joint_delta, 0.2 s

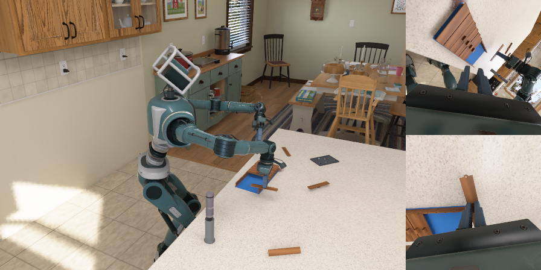R joints 102 65 -118 99 -88 73 66, 448 -361 85, 0 0 -100, -55 -84 0, 7. L joints 77 18 -72 60 -64 80 32, 535 -16 178, -25 -69 -68, -1 -70 71, 17. Torso joints 344. Base. Camera -147 -1762 985, 18 90 -39, 98 -20 0

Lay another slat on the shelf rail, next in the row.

R483433518498506492589493 L500500500501500500501500 B500500500
